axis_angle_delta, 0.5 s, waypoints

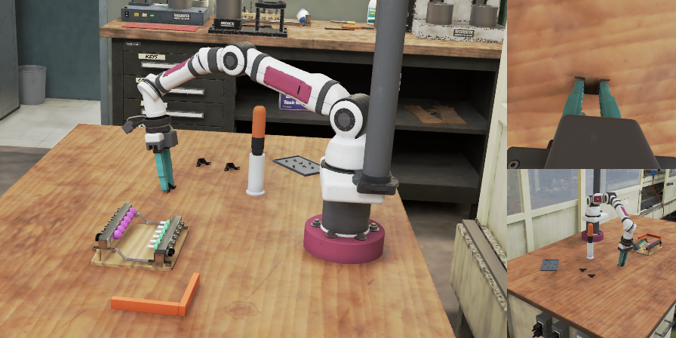R 425 -284 17, -17 5 -98, 31 95 0, 19. Camera 150 1472 652, 3 -95 -31, -100 -5 5

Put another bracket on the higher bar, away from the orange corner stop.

position: 1.7 6.0 4.3; rotation: 0.38 -0.54 0.75 29.7; gripper: 0.9
